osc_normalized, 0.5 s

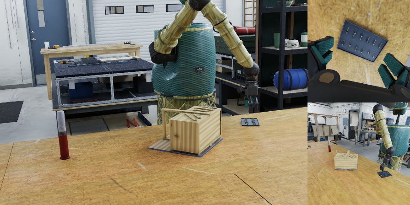R 562 168 79, 0 1 -100, -95 31 0, 112. Base. Camera 2424 -895 626, -94 25 -22, 26 96 -5

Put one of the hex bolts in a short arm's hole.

[-0.026, 0.011, -0.003, 0.024, -0.029, 0.552, -0.91, 0.000, 0.000, 0.000]
